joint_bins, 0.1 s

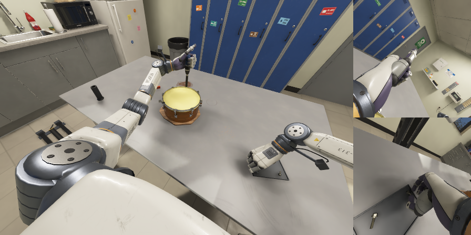R joints 88 36 -113 85 -51 74 70, 468 -157 10, 0 0 -100, -82 57 0, 5, tips 18 33 106, 18 61 108, 7 43 74, -10 40 66, -21 39 60. L joints 55 29 -6 46 118 -68 5, 728 295 302, 0 -100 10, -99 -2 -16, 0, tips 66 -95 80, 21 -38 70, 5 -35 68, -12 -33 66, -27 -38 70. Torso joints 612. Base. Head 32 48. Camera 116 42 563, 57 36 -74, 54 -84 0

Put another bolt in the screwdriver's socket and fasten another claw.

128 128 128 128 128 128 128 13 128 128 128 128 128 128 128 128 128 128 128 128 128 128 128 128 128 128 128 128 128 128 0 128 128 128 128 128 128 128 128 128 128 128 128 128 128 128 128 128 128 128 128 128
